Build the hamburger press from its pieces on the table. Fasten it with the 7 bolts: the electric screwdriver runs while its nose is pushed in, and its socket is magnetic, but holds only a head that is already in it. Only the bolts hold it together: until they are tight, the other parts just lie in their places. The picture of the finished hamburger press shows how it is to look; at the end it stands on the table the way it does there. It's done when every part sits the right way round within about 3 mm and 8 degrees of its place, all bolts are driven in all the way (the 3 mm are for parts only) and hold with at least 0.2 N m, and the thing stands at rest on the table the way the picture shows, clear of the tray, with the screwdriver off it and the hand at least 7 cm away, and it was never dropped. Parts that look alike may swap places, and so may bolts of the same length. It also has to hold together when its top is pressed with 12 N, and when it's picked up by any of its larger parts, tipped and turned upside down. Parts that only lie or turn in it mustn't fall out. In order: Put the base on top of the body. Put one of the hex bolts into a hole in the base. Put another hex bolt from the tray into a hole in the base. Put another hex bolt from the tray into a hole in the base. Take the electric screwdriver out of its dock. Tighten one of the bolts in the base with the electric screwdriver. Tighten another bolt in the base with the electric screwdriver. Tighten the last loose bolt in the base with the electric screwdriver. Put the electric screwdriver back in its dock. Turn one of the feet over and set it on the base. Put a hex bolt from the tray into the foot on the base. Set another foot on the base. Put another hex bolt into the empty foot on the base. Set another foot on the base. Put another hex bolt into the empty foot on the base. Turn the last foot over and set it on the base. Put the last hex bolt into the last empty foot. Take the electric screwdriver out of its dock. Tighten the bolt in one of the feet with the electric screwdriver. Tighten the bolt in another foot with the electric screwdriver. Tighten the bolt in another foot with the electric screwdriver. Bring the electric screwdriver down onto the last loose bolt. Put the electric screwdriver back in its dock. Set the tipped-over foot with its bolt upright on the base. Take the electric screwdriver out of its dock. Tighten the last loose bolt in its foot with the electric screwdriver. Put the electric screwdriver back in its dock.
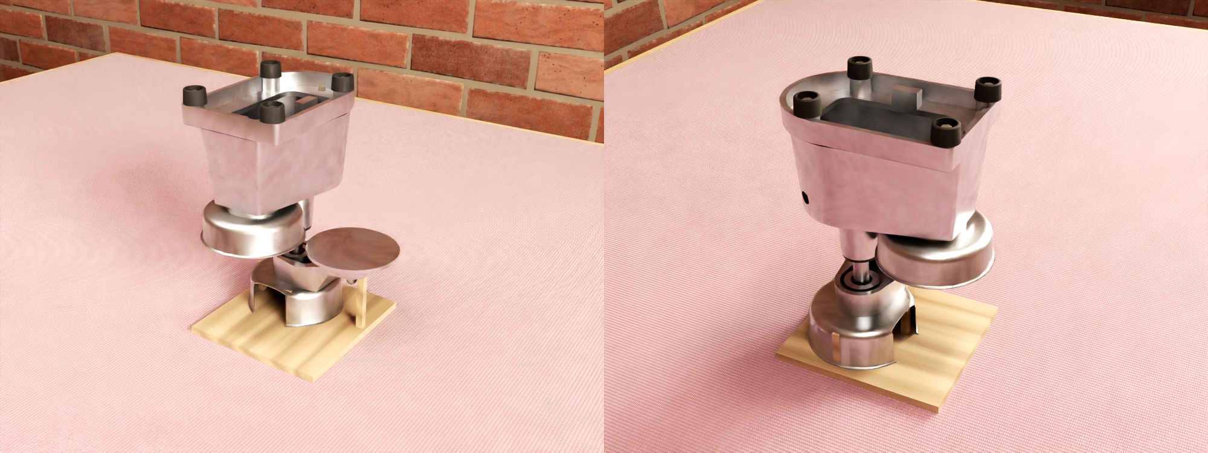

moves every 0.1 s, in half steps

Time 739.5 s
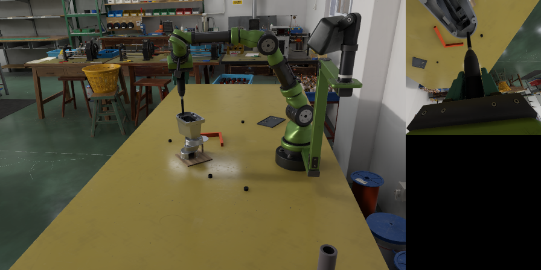C523 R476580581494582557401501489037e557538543

R500500500e499500493
hold
hold
R500502500
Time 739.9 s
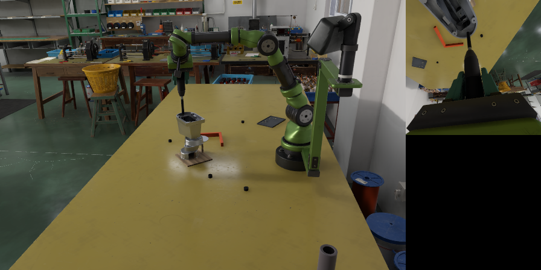C523 R476580581494582557401501488037e557538542

R500506500
R500508500
R500508500
R500508500
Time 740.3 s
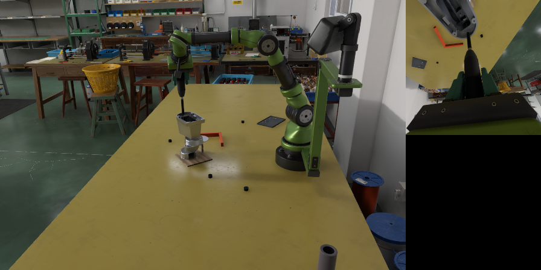C523 R476580581494582557401501488037e557538542

R500508500
R500508500
R500508500
hold
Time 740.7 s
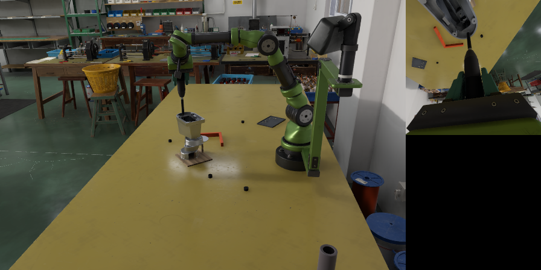C523 R476581581494582557401501488037e557538542

R500508500
R500510500
hold
hold
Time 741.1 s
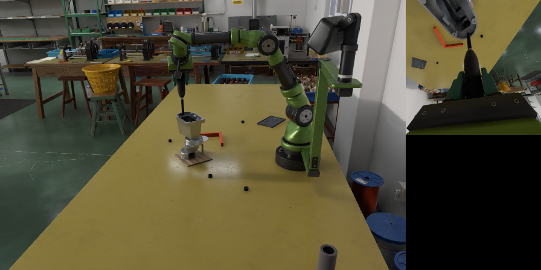C523 R476581581494582557401501488037e557538542

R500506500
hold
R500508500
hold
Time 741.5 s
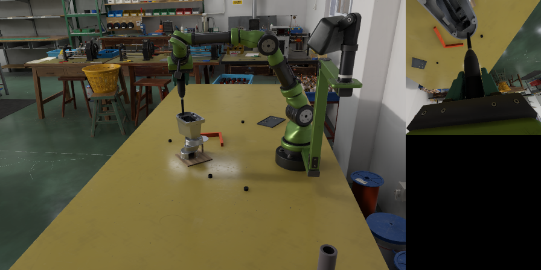C523 R476581581494582557401501488037e557538542

hold
hold
hold
hold
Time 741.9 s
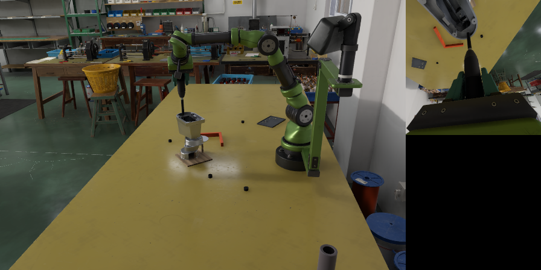C523 R476581581494582557401501488037e557538542

hold
R500508500
hold
hold
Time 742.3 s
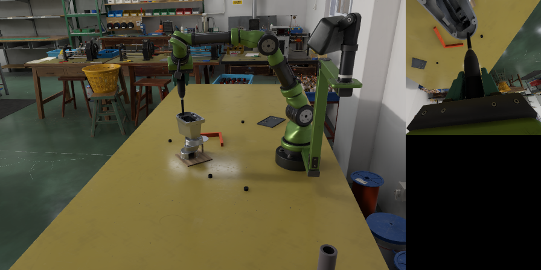C523 R476581581494582557401501488037e557538542

hold
R500508500
hold
hold
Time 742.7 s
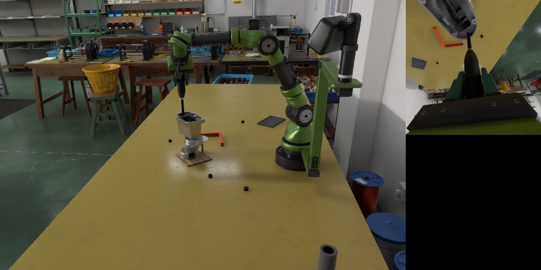C523 R476581581494582557401501488037e557538542

hold
hold
hold
hold
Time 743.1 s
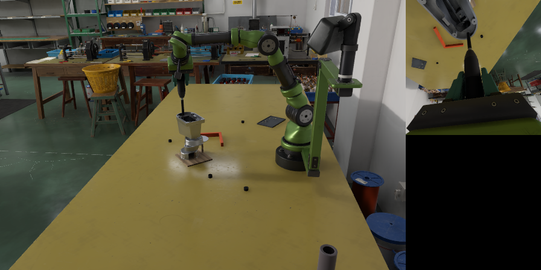C523 R476581581494582557401501488037e557538542

hold
hold
hold
R500508500
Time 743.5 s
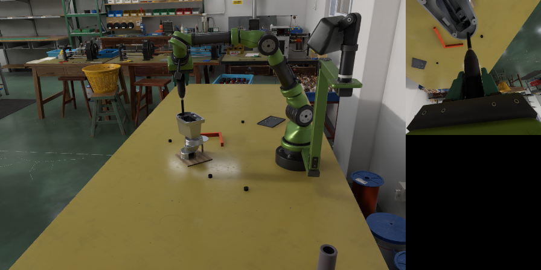C523 R476581581494582557401501488037e557538542

hold
R500508500
R500508500
hold
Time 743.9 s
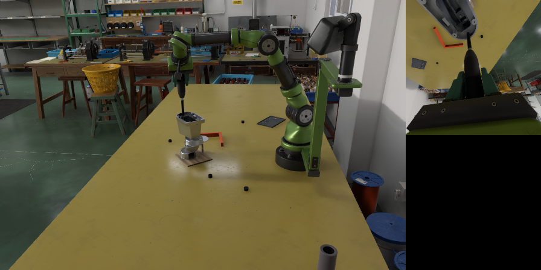C523 R476582581494582557401501488037e557538542

R500510500
hold
hold
hold
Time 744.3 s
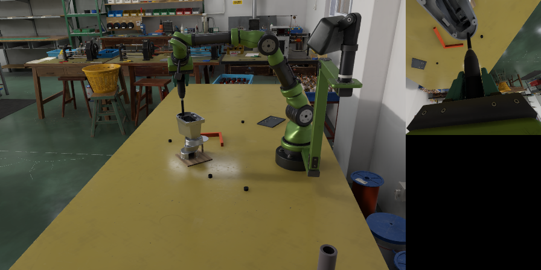C523 R476582581494582557401501488037e557538542

hold
hold
R500508500
R500510500
